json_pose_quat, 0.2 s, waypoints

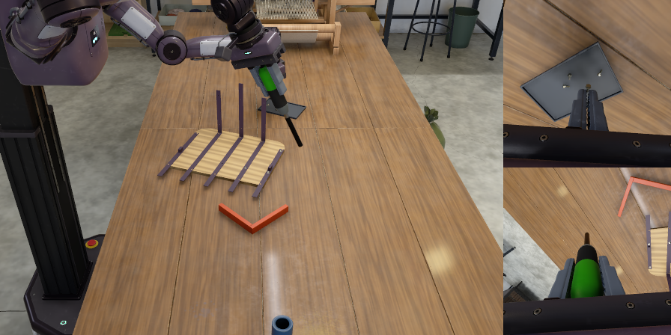R 583 -273 1145, 42 0 -91, -79 50 -36, 30. L 615 360 822, 11 8 -99, -48 88 1, 2. Base. Camera 532 -1312 1655, 0 82 -57, 100 0 0
{"right": {"position": [0.583, -0.273, 1.145], "rotation": [0.185, -0.489, 0.846, -0.106], "gripper": 0.030}, "left": {"position": [0.615, 0.360, 0.822], "rotation": [0.064, -0.248, 0.966, 0.023], "gripper": 0.002}, "base": [0.000, 0.000, 0.000]}

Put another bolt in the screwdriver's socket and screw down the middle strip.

{"right": {"position": [0.582, -0.273, 1.146], "rotation": [0.187, -0.489, 0.845, -0.107], "gripper": 0.000}, "left": {"position": [0.611, 0.355, 0.870], "rotation": [0.104, -0.114, 0.987, 0.036], "gripper": 0.000}}
